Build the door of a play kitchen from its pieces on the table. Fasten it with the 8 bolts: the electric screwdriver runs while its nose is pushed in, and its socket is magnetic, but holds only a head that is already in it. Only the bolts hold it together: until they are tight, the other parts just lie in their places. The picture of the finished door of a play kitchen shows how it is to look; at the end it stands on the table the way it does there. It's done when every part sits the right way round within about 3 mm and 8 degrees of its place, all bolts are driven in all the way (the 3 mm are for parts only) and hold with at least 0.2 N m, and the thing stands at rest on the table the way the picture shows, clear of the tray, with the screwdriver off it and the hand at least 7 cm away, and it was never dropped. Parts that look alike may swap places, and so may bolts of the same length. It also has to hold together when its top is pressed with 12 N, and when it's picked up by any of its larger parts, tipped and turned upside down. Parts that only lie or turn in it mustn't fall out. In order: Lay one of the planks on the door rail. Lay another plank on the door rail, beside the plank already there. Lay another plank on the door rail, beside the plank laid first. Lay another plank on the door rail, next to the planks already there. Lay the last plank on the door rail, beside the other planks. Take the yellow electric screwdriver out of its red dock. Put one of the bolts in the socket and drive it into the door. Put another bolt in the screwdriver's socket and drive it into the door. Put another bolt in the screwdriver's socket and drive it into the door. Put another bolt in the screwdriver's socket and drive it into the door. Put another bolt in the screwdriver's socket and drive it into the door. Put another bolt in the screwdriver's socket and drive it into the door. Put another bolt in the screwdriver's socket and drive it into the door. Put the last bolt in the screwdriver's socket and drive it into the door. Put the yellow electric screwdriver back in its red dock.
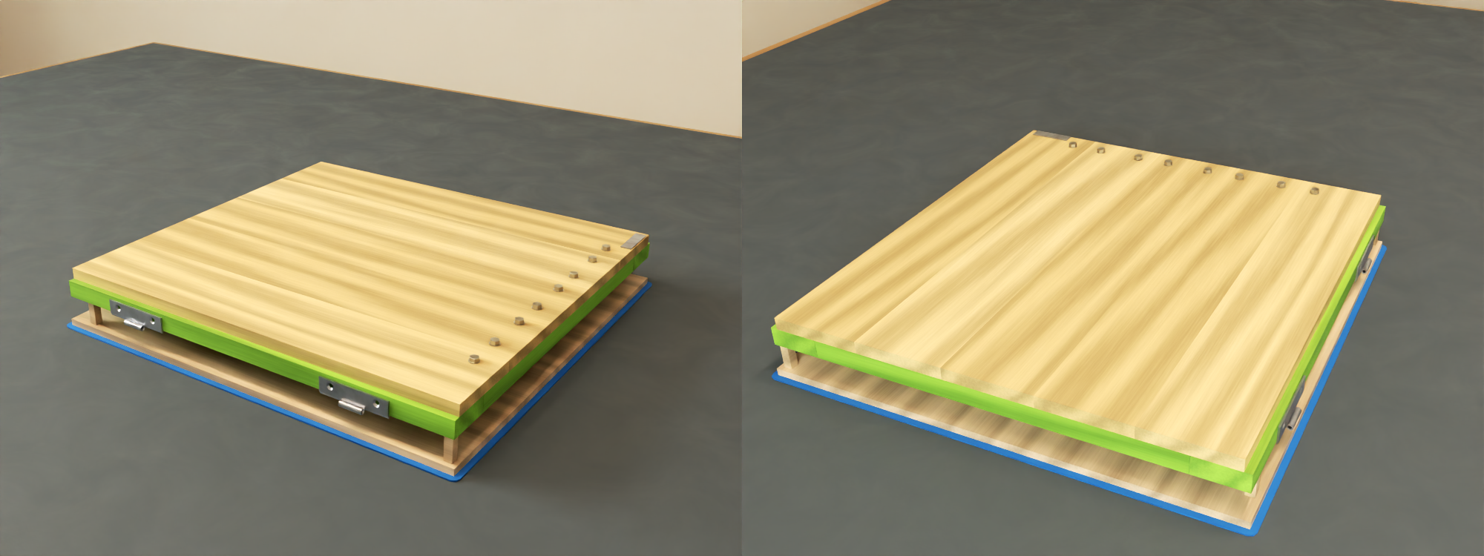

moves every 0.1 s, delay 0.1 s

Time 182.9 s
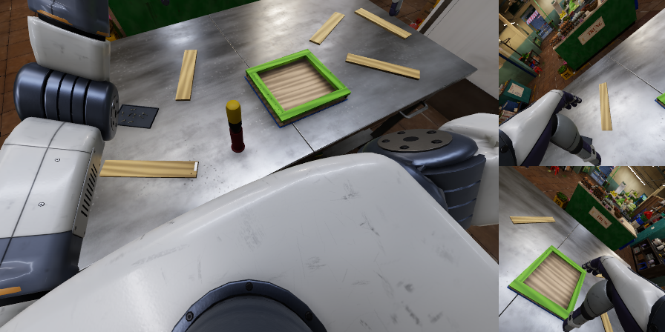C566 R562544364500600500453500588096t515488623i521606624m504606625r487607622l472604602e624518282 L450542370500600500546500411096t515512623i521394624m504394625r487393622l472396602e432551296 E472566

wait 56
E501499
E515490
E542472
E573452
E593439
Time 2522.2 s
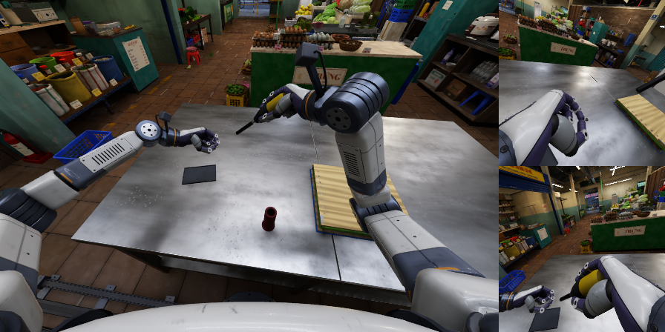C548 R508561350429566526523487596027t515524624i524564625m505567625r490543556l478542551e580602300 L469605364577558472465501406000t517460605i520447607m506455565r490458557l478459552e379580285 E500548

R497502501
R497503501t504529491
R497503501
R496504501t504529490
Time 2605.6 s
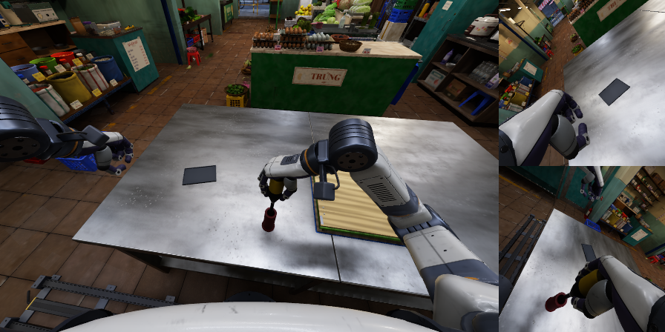C548 R516599311496600495411498546027t515524624i524565625m505567625r490543556l478542551e602602287 L416585324500600500499500400003t517466606i518440607m507456575r490460566l478460559e358553241 E500548

R500521500
R500524500500501501500
R500527500e504515480
R500527499500500500500
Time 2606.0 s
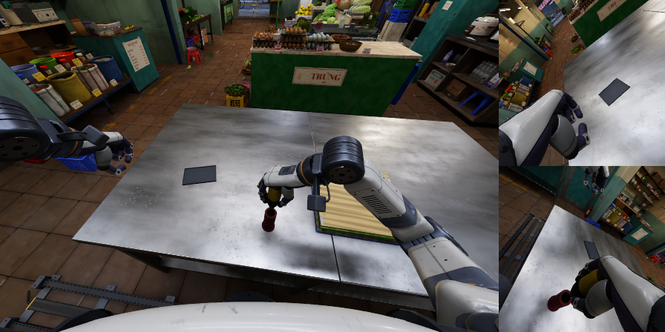C548 R515608311495600495412498547027t515524624i524565625m505567625r490543556l478542551e604605282 L416585324500600500499500400003t517466606i518440607m507456575r490460566l478460559e358553241 E500548

R500526499
R500518499
R500508499
hold
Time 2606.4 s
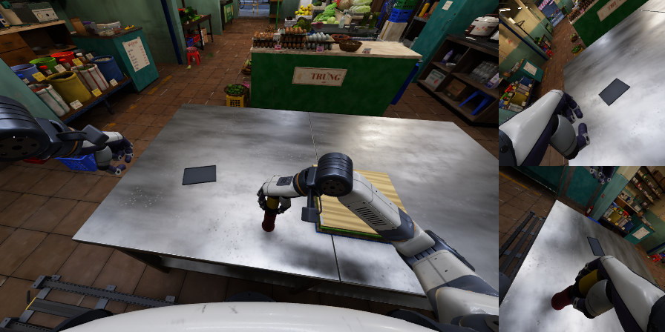C548 R515618310495600495412498547027t515524624i524565625m505567625r490543556l478542551e605610274 L416585324500600500499500400003t517466606i518440607m507456575r490460566l478460559e358553241 E500548

hold
Rm501486494
Rt501528490
hold
hold
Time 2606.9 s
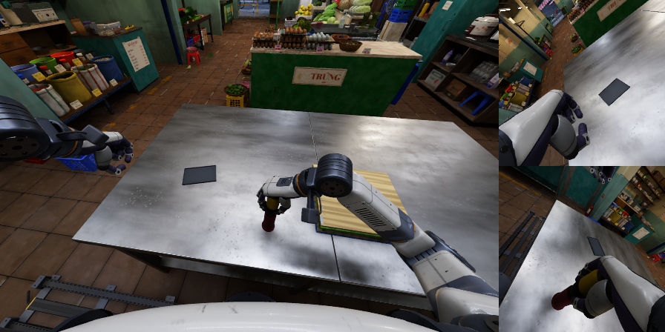C548 R515618310495600495412498547027t515524624i524565625m507567625r490543556l478542551e605610274 L416585324500600500499500400003t517466606i518440607m507456575r490460566l478460559e358553241 E500548

hold
R500501500
R500503500
R500504500
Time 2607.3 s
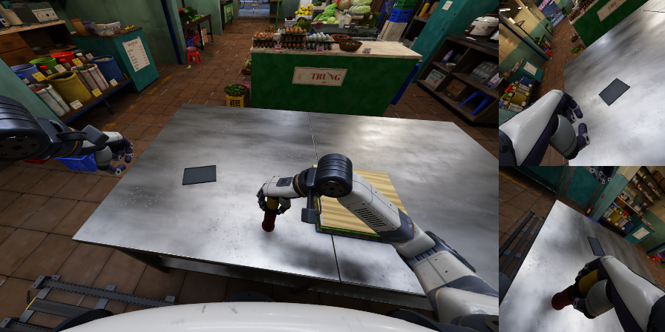C548 R515618310495600495412498547027t515524624i524565625m507567625r490543556l478542551e605610274 L416585324500600500499500400003t517466606i518440607m507456575r490460566l478460559e358553241 E500548

R500503500t502529491
R501503500
R501504500
R501504500t503529490
